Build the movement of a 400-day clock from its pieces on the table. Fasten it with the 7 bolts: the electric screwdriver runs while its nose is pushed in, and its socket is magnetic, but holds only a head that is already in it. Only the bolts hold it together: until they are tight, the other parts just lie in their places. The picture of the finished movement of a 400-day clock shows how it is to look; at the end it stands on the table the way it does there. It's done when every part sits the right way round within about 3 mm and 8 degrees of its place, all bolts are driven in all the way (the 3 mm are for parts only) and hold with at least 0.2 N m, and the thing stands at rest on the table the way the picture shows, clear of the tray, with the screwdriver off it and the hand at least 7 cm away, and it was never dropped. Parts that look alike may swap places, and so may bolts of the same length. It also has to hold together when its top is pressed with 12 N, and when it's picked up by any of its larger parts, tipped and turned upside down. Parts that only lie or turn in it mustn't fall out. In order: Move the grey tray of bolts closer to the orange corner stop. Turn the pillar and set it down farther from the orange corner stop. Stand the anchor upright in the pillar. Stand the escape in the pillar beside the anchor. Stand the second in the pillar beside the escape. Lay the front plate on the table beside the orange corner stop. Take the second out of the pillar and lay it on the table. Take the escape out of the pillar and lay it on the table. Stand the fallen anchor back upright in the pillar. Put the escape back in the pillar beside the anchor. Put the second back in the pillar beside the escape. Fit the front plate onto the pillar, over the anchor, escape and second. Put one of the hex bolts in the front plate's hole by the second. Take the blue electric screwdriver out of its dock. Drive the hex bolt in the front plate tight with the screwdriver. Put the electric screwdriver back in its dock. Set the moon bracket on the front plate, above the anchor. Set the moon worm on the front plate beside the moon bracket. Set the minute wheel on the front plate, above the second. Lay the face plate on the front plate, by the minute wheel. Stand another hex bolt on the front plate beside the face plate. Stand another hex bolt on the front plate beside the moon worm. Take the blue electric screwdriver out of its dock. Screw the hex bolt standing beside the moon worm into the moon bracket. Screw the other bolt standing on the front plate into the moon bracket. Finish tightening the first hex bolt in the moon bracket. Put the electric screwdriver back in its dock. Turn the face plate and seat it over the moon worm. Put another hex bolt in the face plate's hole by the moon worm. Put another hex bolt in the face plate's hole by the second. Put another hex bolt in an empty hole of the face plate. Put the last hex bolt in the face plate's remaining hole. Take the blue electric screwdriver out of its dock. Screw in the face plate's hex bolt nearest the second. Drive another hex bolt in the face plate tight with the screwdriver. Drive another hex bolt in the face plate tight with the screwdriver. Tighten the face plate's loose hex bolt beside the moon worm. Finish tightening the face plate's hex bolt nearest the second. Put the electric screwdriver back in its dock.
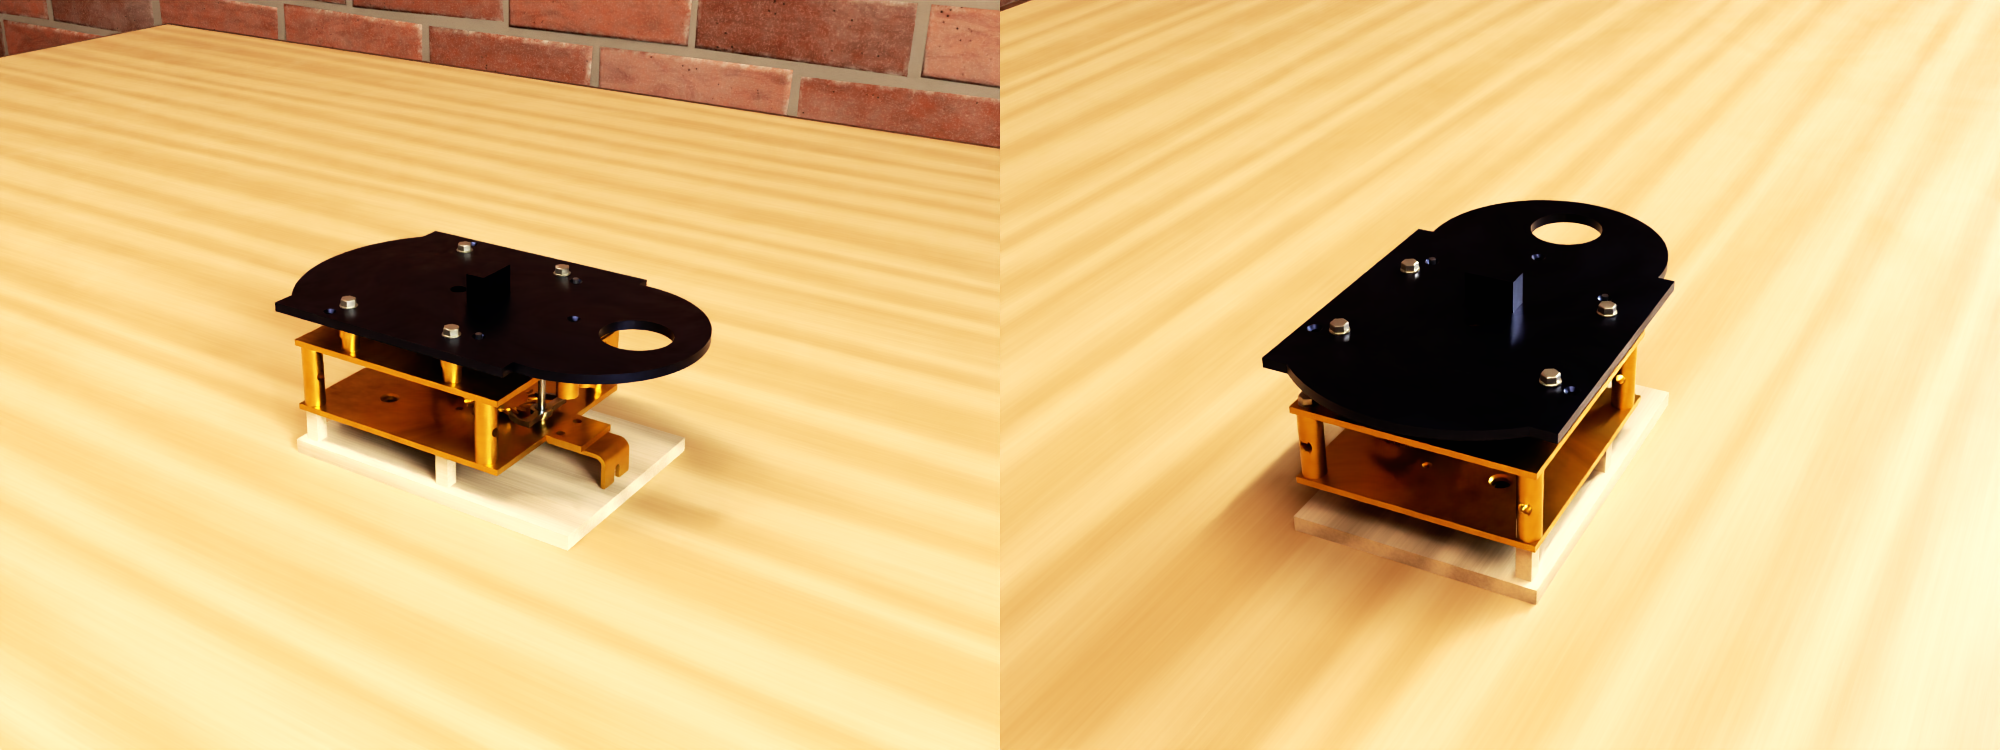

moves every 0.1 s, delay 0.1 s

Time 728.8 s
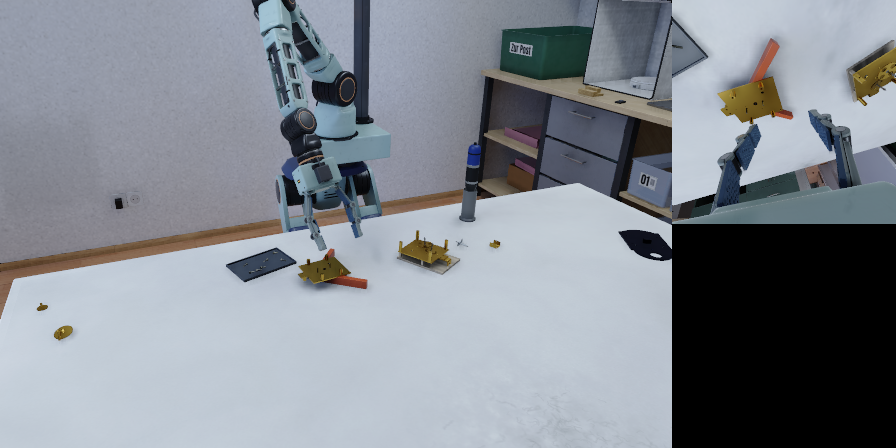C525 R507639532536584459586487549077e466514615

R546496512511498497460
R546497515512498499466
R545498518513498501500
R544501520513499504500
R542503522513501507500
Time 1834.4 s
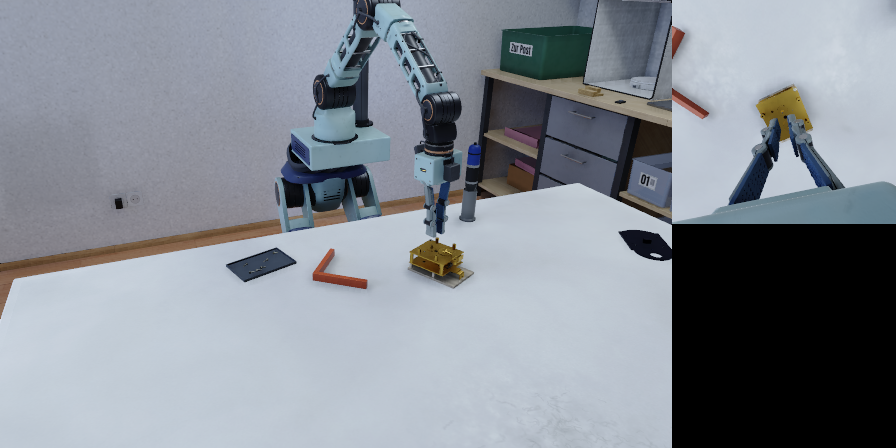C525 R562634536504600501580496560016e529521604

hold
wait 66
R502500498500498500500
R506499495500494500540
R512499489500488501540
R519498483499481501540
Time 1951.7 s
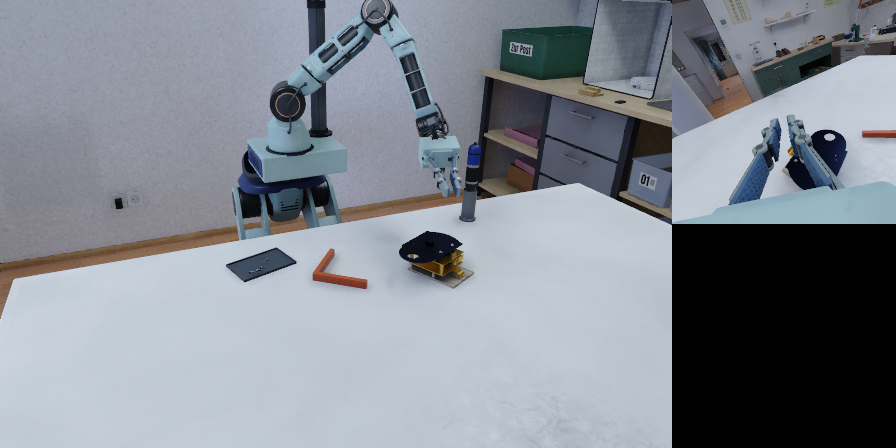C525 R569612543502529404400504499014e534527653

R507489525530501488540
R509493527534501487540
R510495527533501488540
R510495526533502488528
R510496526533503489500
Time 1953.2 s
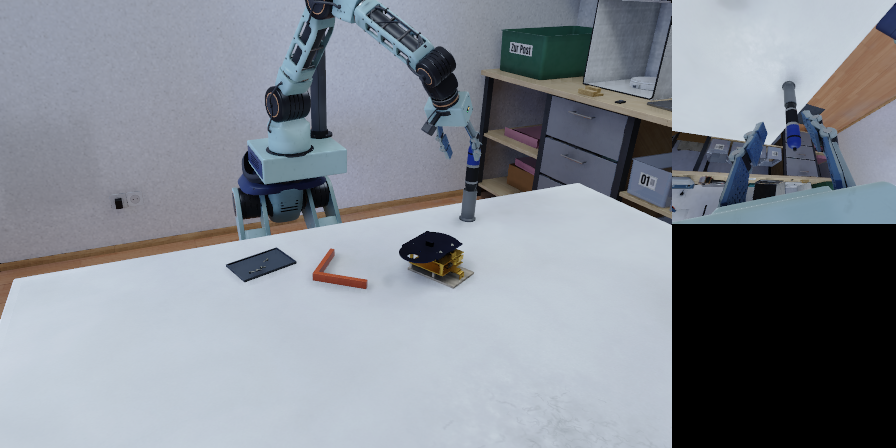C525 R583605584536581547415507553063e499514610

R508514518514501499500
R506512514507500499500
R504510508
R502506504
R501503502
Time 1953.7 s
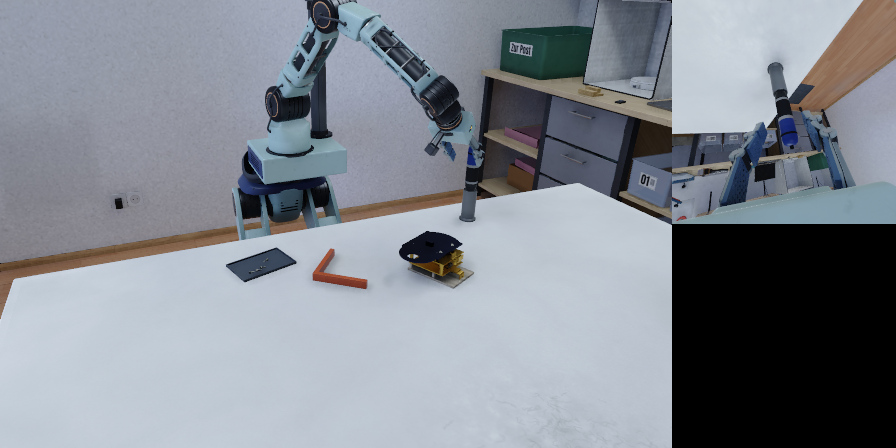C525 R587611591538570560416499554063e502521602

hold
hold
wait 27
R501502502
R503504504500500501500
R506509509
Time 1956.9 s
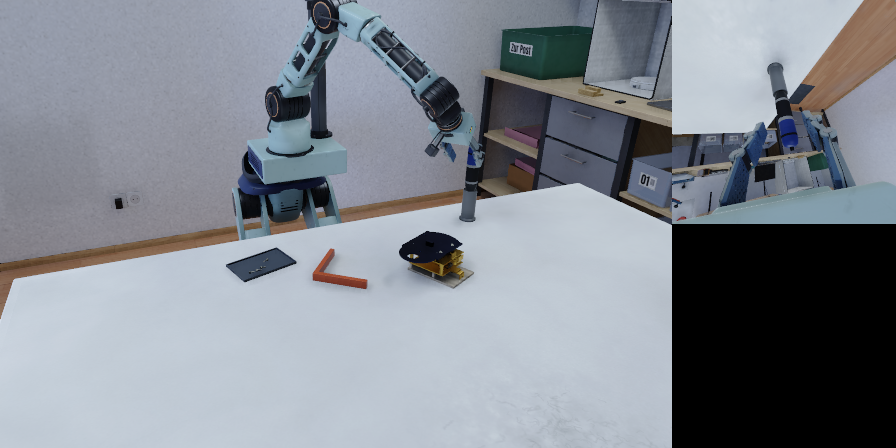C525 R587612592538571560416499554063e503521602

R509514513
R510518516
R511520516
R511520516e512506502
R511519516
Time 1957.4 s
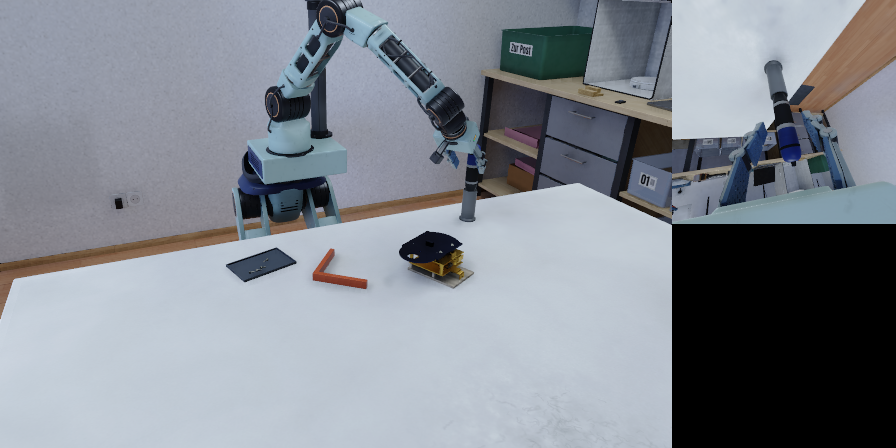C525 R592620599537571560416498554063e507524602

R509517514
R507514511
R505509507
R503505505
R501502502
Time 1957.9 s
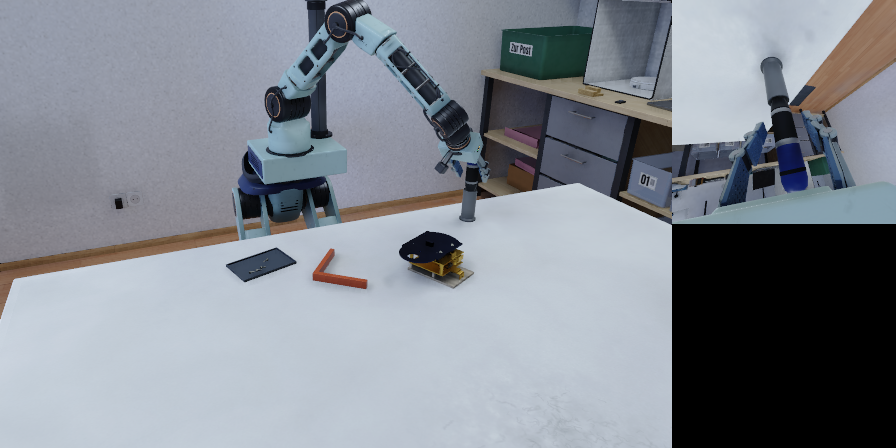C525 R596628605537571560416498554063e511527602

hold
hold
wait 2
R500500500500500500460
R500500500500500500460
R500500500500500500460
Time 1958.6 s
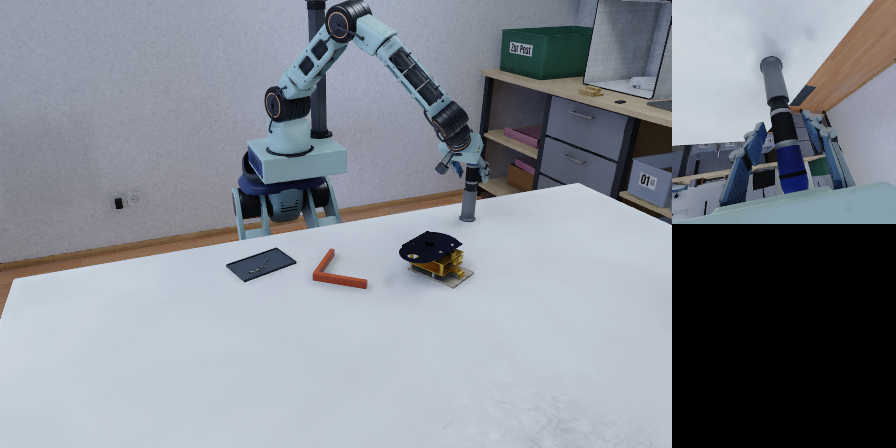C525 R597629606537571560416498554064e511527602

R500500500500500500471
hold
hold
hold
hold
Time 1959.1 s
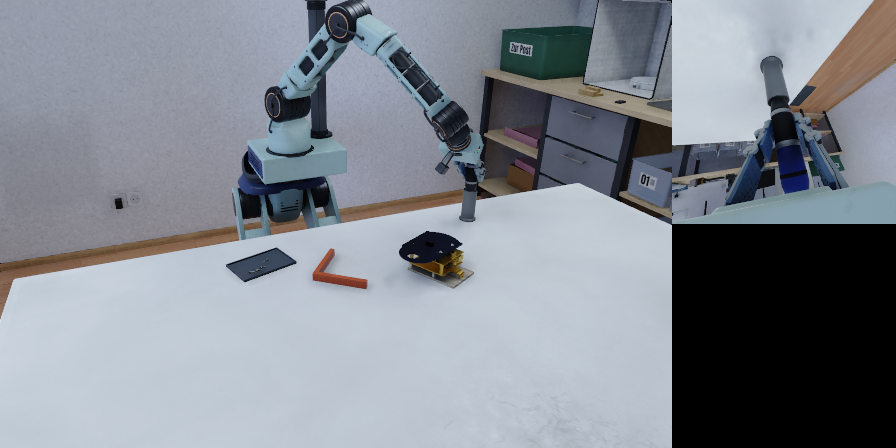C525 R597629606537571560416498554034e511527602

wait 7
R500496500
R500491500
R500481500
R500471499
R500464499
R500462500501500500500
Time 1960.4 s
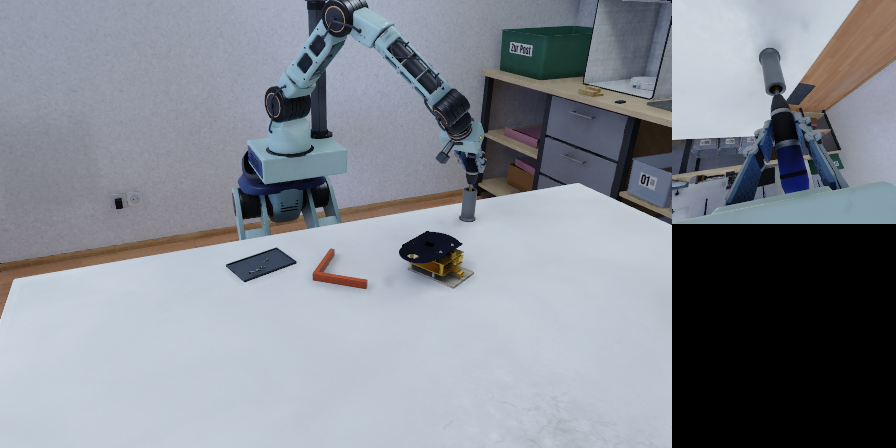C525 R597620606537571560416498554034e509523604

R500464501
R500468500
R500477500
R500485500
R500492500
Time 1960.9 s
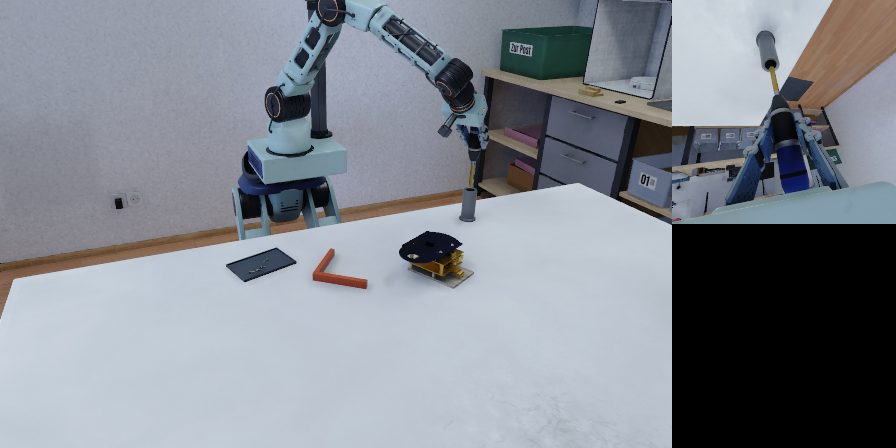C525 R596604606537571560416497554034e505518609

hold
hold
hold
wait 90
R499497498
R497494494499502500500
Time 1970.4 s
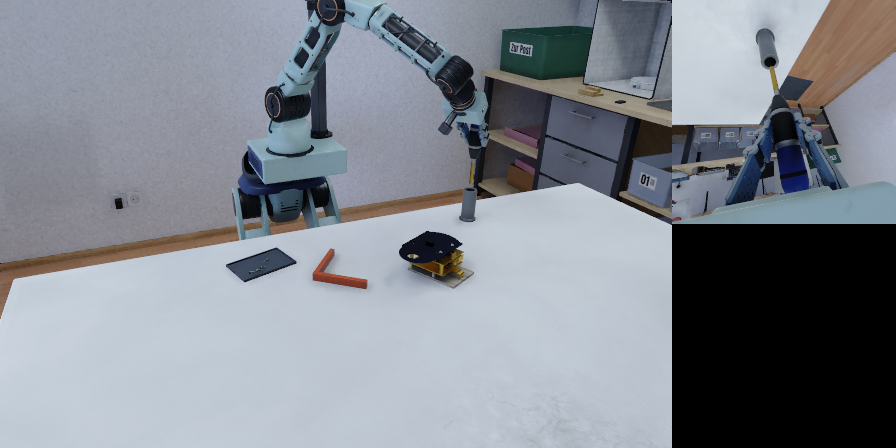C525 R597602606537571561416497554034e505517609

R494490485499504501500
R491486476499506501500
R488483466499509501500
R484481460499511501500e489493502
R483483457499512501500
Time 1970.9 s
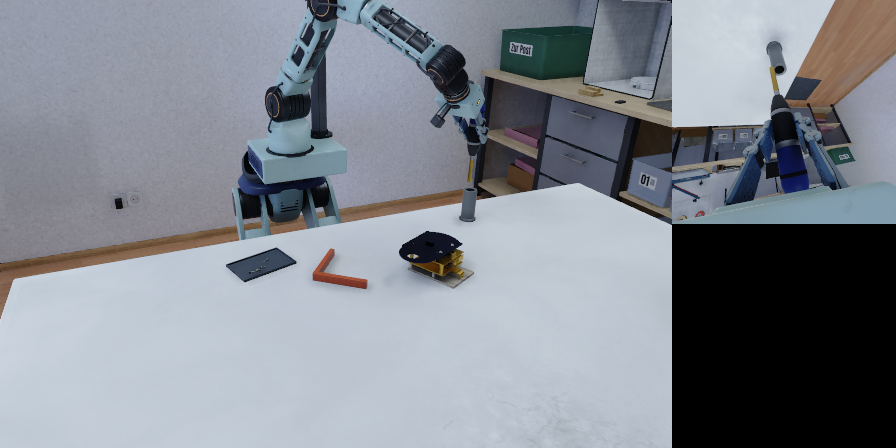C525 R592596594542572554423497564034e501515610

R483487454499512501500
R482491452499513500500
R481494451500513500500
R482497452500513500500
R483502452500513499500
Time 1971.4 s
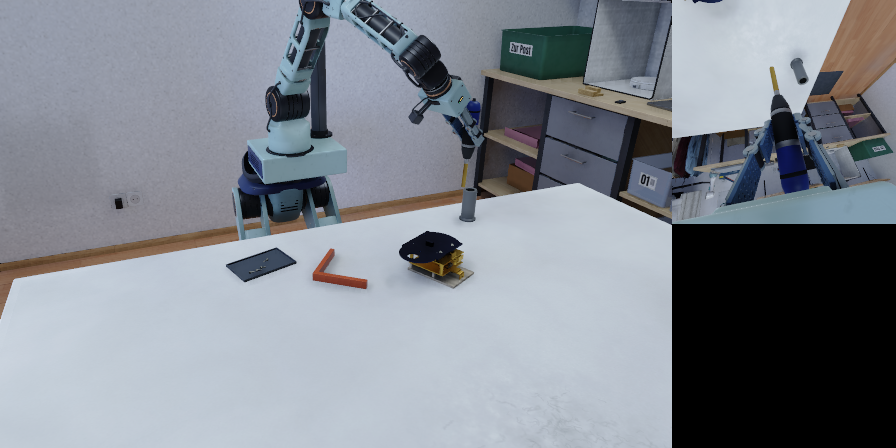C525 R583591571552573544438497579034e495514607

R483505453500513498500
R483508453500513499500
R484512455501513498500
R485516458501512498500
R487519465501510498500
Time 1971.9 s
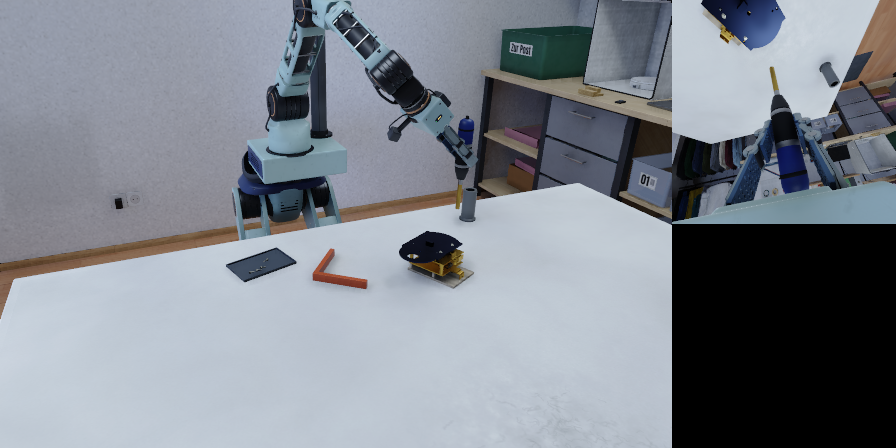C525 R573596543564571529461497592034e491518599

R490521474500507499500
R494522484500505499500
R497520492
R499515498e504505496
R500509500
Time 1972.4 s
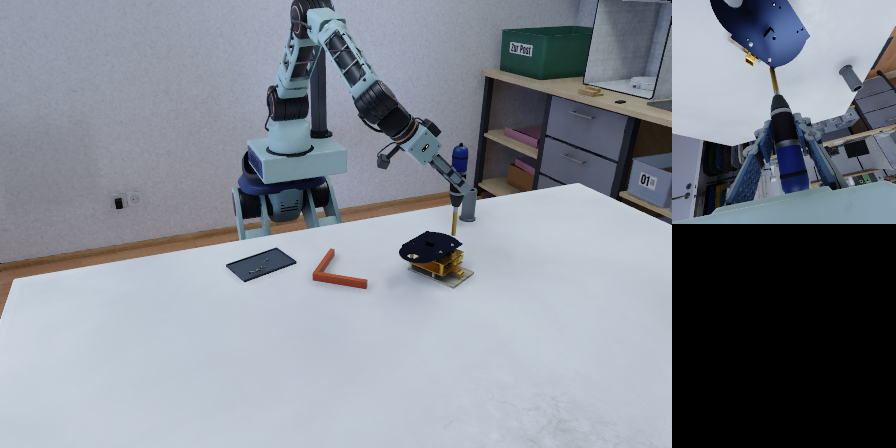C525 R570607533568570523470497595034e490524591

R500505501
hold
hold
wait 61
R499500500
R499501500
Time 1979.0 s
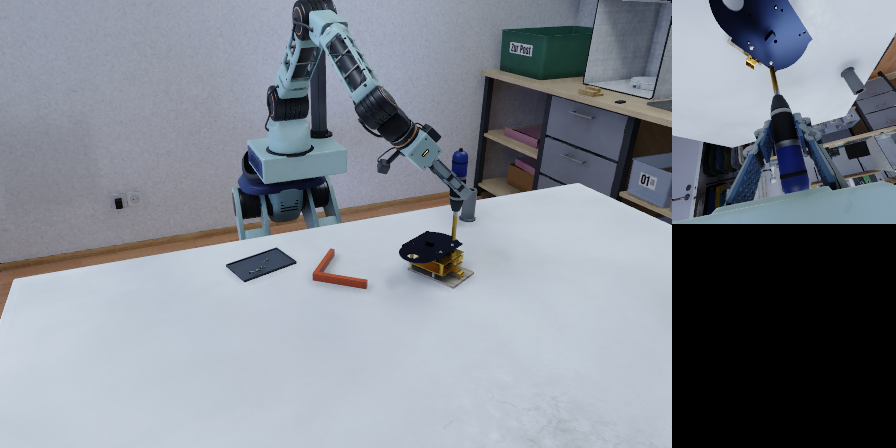C525 R570609533568570523470497595034e491525591

R499503500
R499503500
R499503500
R499501501
R499500501
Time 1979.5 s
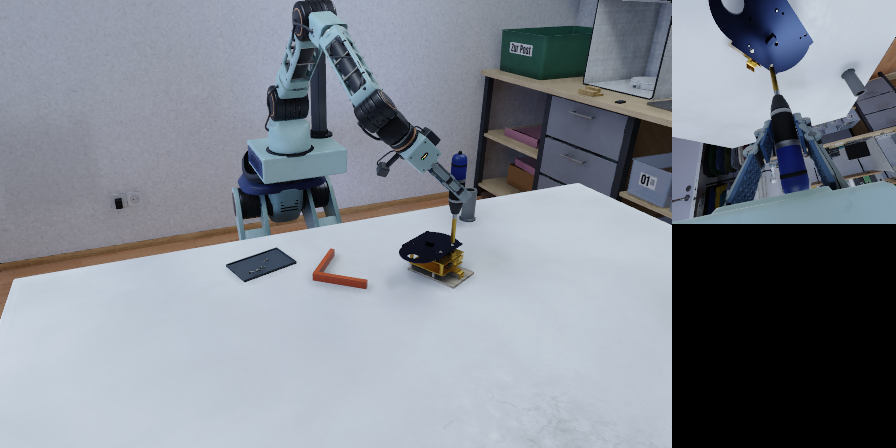C525 R570611533568570523470497595034e491525590

hold
hold
hold
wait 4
R500499501499500500500
R500499502498500500500
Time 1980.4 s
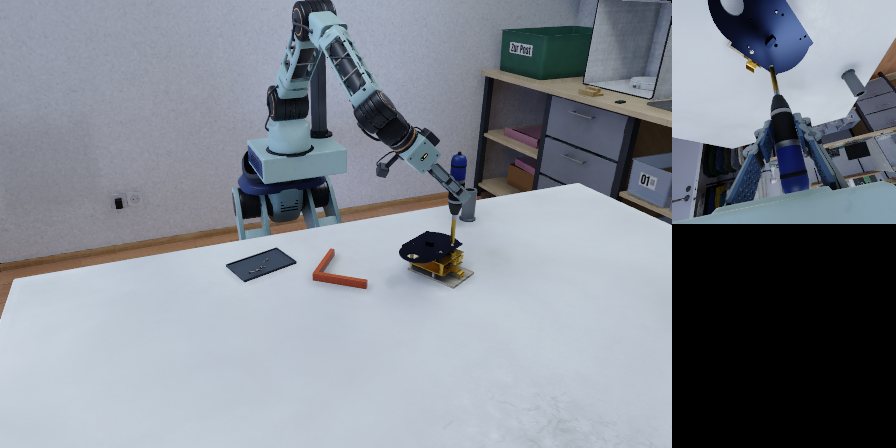C525 R569612533568570523471497596034e491525590

R500498503498500500500
hold
hold
hold
hold
hold
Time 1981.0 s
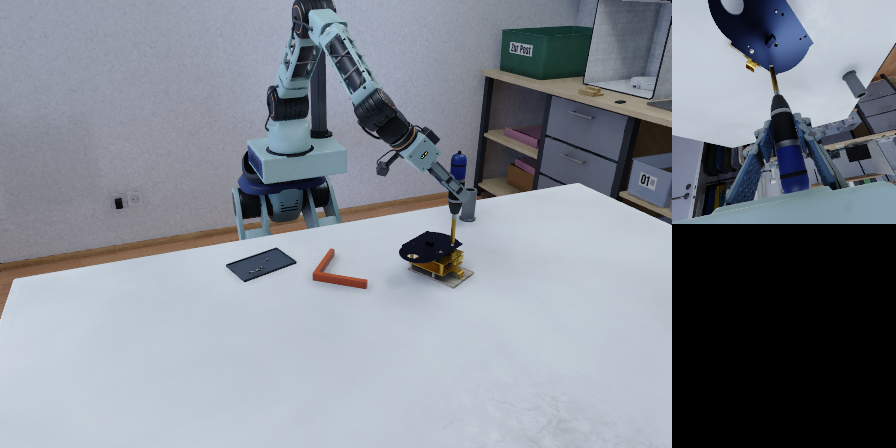C525 R570611534568570522470499596034e490524591

R500499500
R501499499500500501500
R502499499501500502500
R501499499
hold
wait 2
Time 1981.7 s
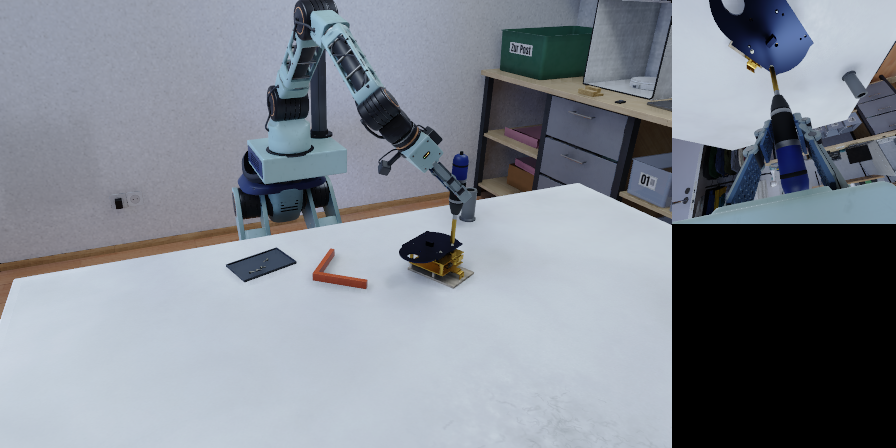C525 R570611534566572522470498596034e491525591

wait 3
R500500500
R500502500
R500503500
hold
hold
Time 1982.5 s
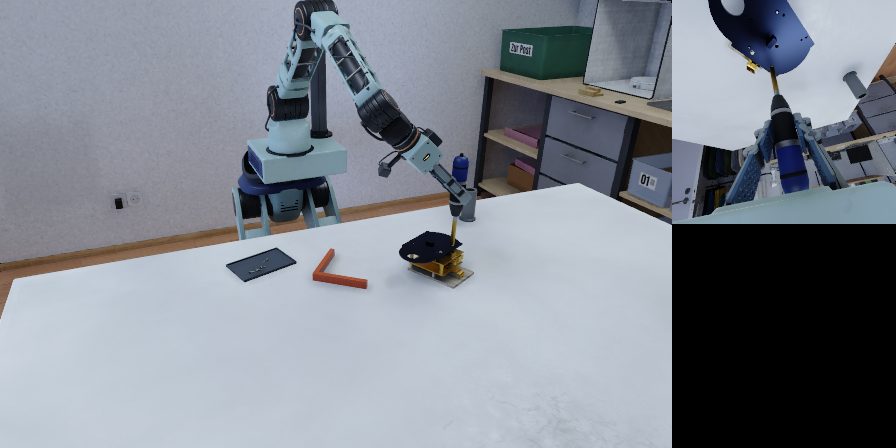C525 R570613534566571522471498596034e492525591

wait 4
R500500500
R500502500
R500505500
R500506500
hold
hold
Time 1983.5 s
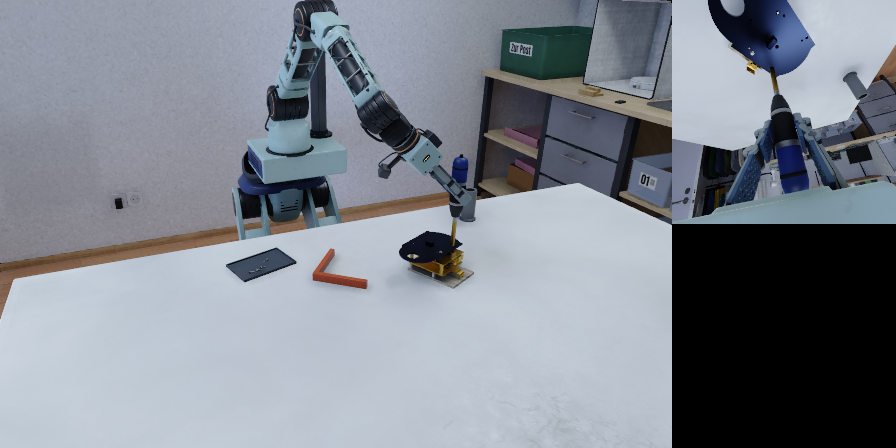C525 R570613534566571522470498596034e492526590

R500503500
R500504500
R500505500
hold
R500504500
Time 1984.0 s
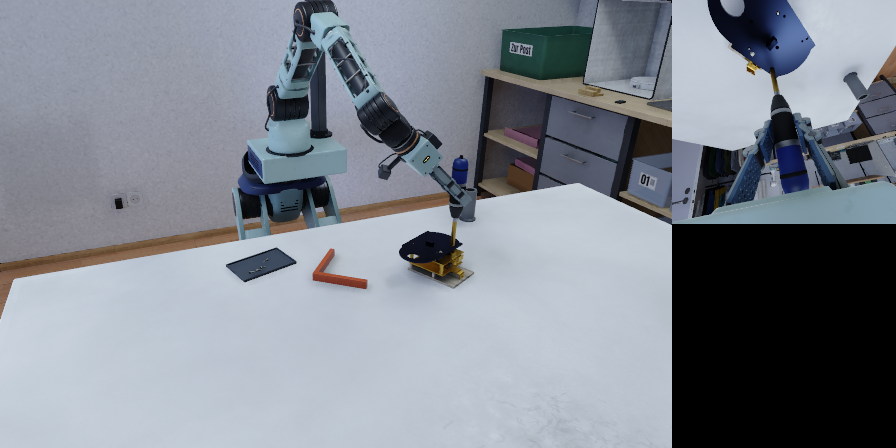C525 R570614534567571522470498595034e492526590

hold
hold
hold
hold
Re487502493
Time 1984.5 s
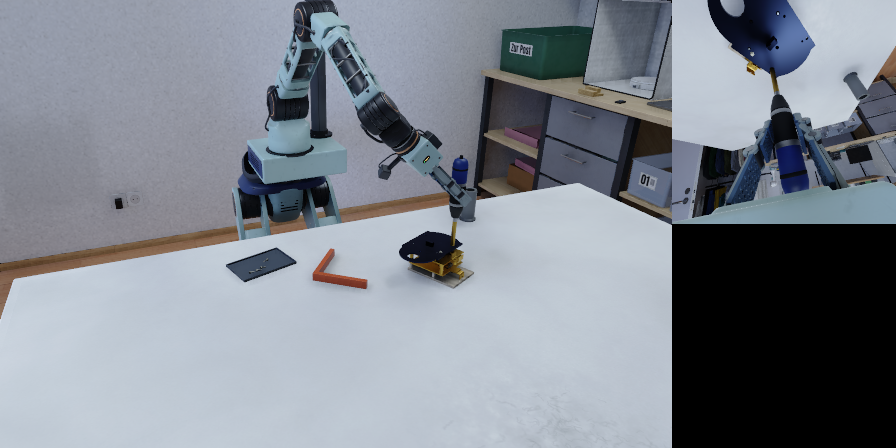C525 R570614534566571522470498596034e492526590

hold
R499502500
R500501500
R500496500
R500491500
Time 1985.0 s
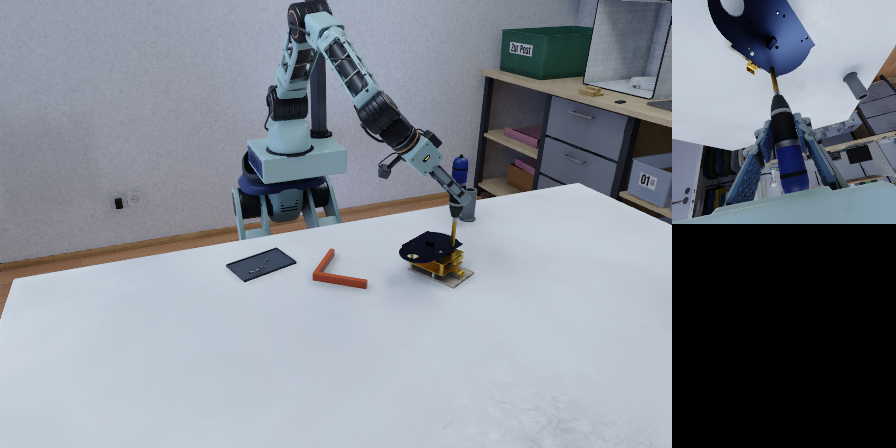C525 R570613534566571522470498596034e488526589

R500487500
R499486500
R499491500
hold
hold
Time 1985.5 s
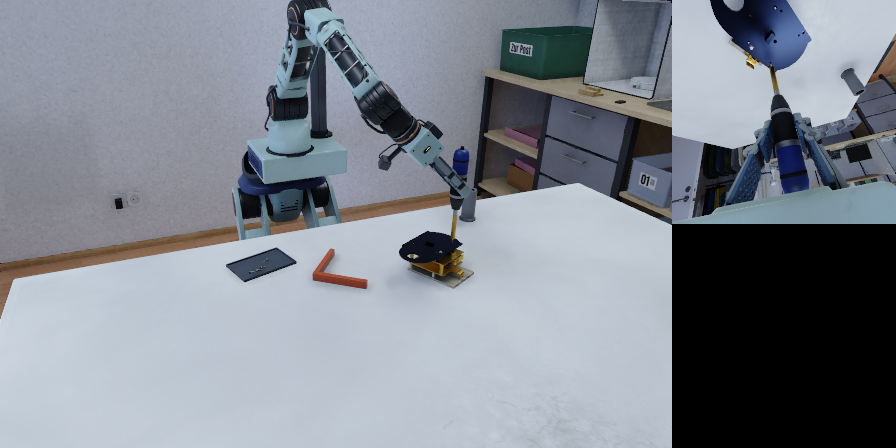C525 R570608534566572522471498596034e488524590

hold
R500499500
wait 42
R500499497
R501499494500500499500
R501501489
R502502486500500499500
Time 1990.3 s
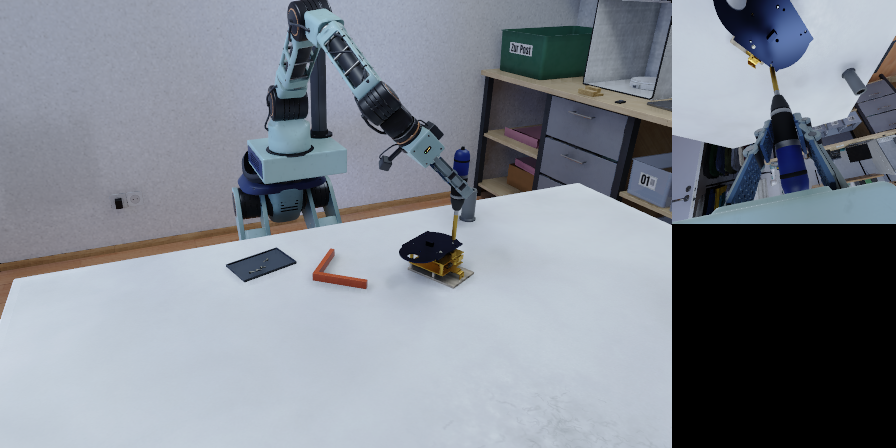C525 R571609532567571522470498596034e488525589

R502504485
R502507488500501499500
R501506493
R500504497
R500502500
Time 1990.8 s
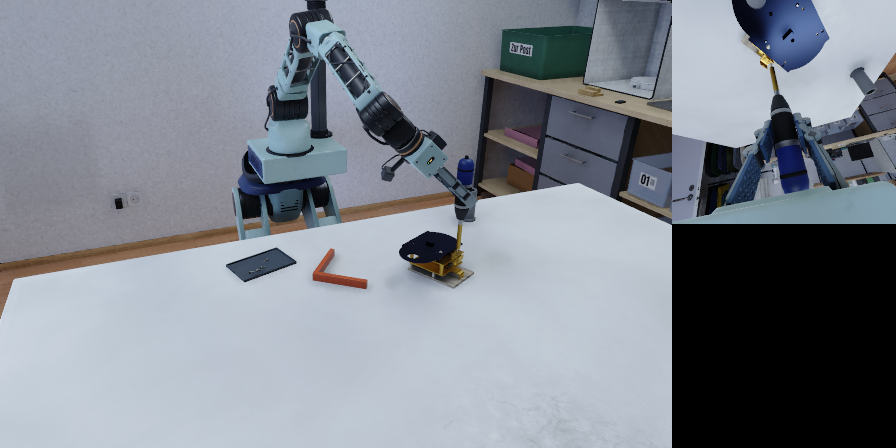C525 R572612526568570522471498596034e489531584

hold
R500499500
hold
R499499500
hold
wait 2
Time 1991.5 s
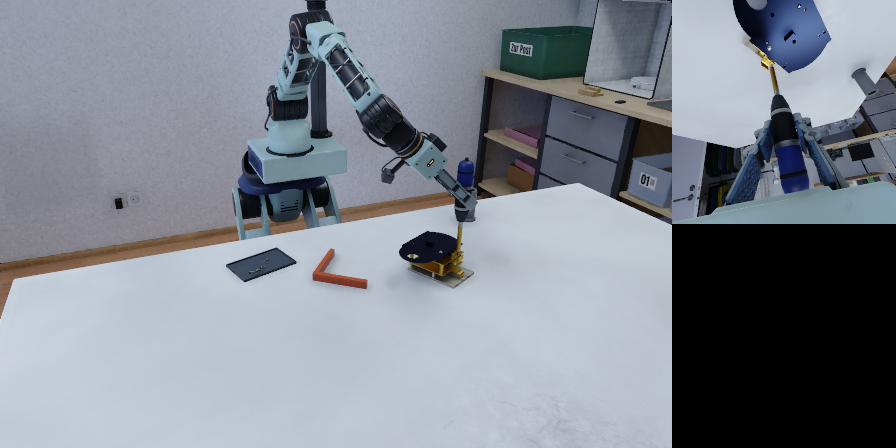C525 R572613526568570522471498596034e489531584

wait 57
R500500500
R500502500
R500502499
R499502499
hold
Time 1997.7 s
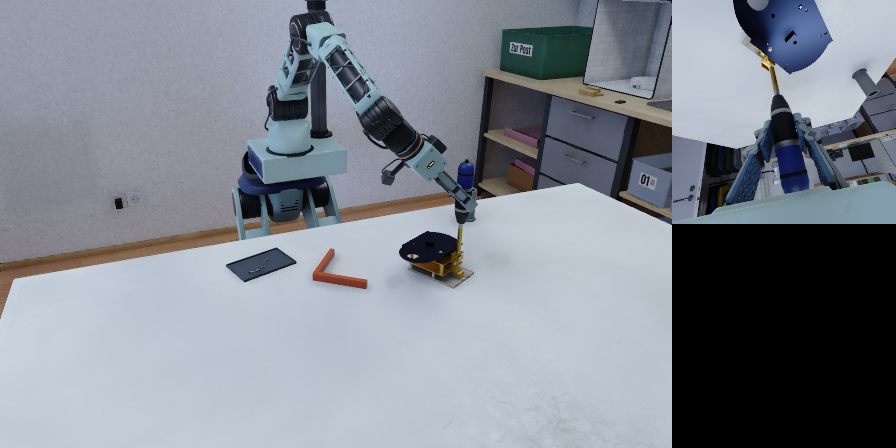C525 R572614526568570522471498596034e489532584

hold
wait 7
R500499500
R500499499501500500500
hold
hold
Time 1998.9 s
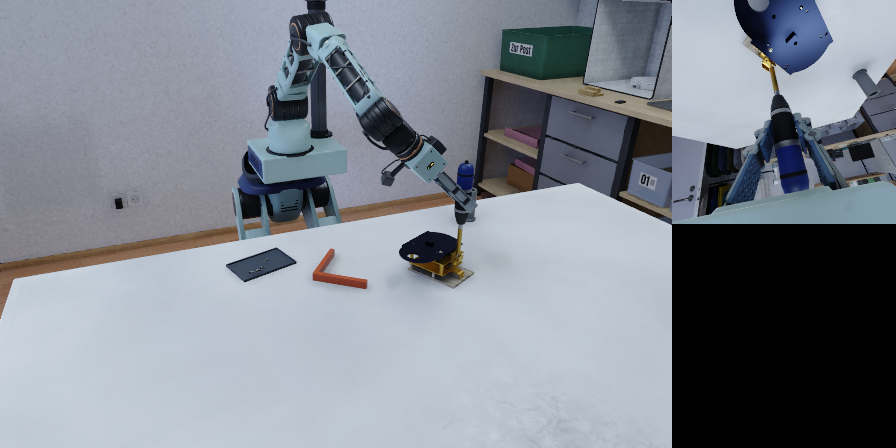C525 R572614525568570522471497596034e489532583

hold
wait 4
R500500500
R500502500
R500504501e501505501
R499505501
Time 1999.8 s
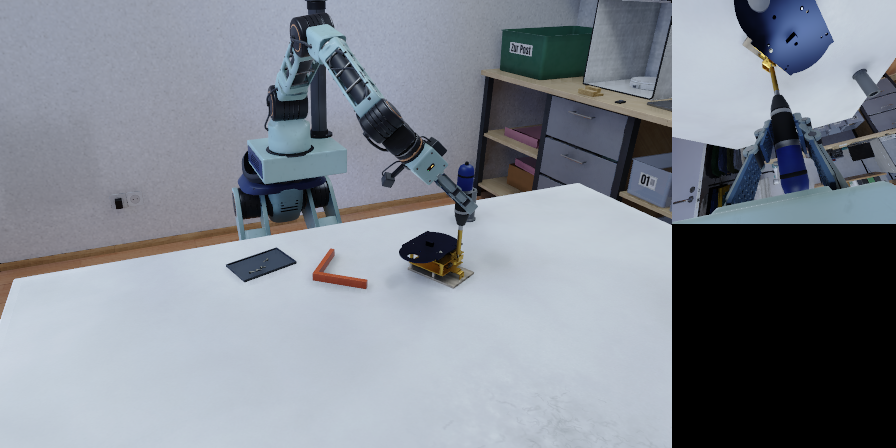C525 R572615525568570523471497596034e490533583

R499503500
R499499500
hold
hold
hold
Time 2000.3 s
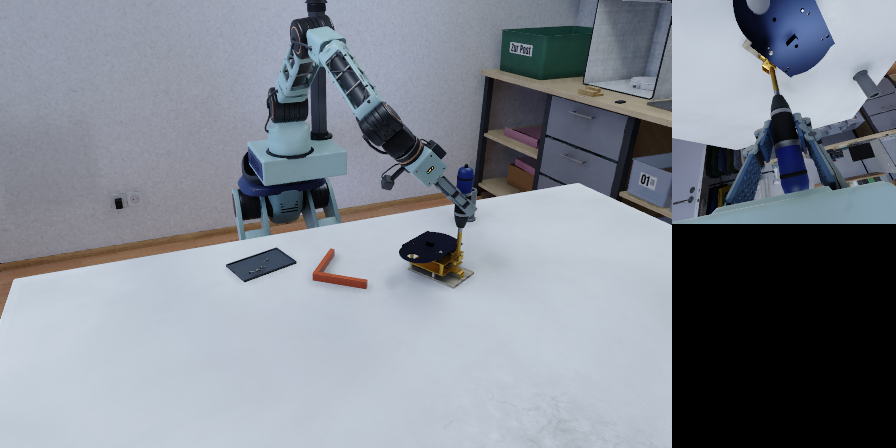C525 R572616525568570522471497596034e490534583

hold
hold
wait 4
R500500500
R500503500
R500505501
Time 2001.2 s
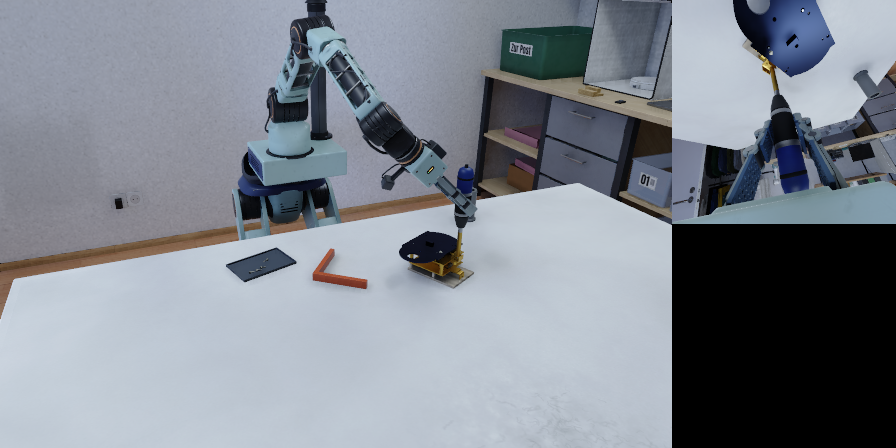C525 R572616525568570522471497596034e490534583

R500507501
hold
R500505500
hold
hold
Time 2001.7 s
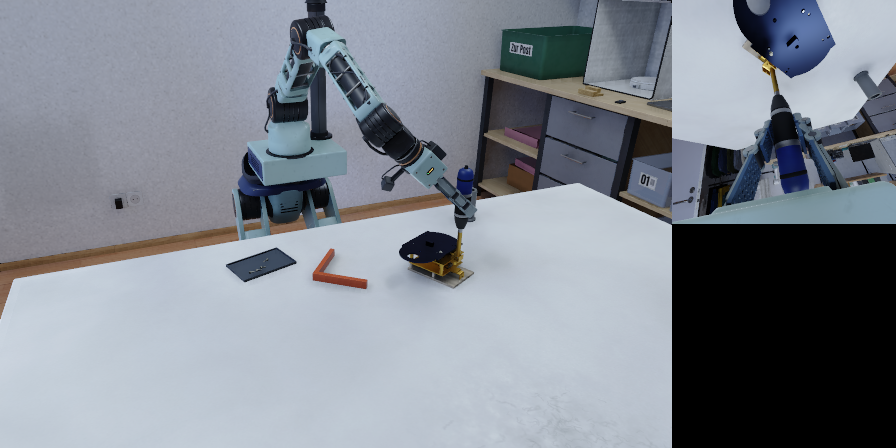C525 R572617525568570522471497596034e490534583

R500506500
hold
hold
hold
hold
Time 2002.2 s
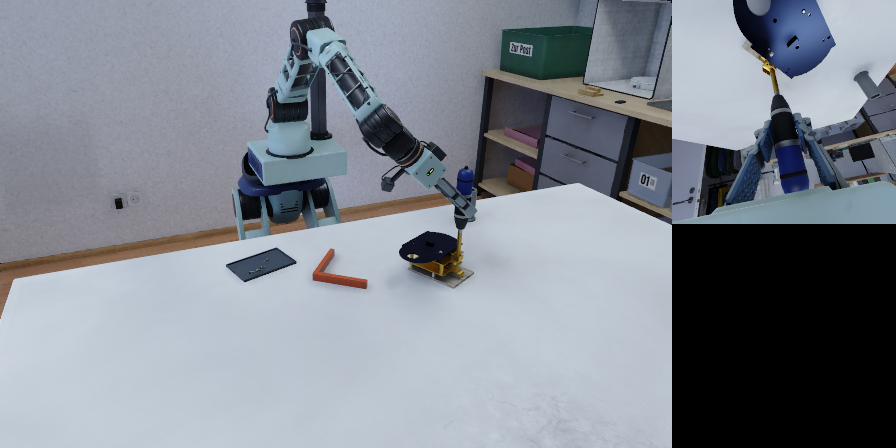C525 R572617525568570522471497596034e490535583

hold
hold
hold
Re485504493
hold
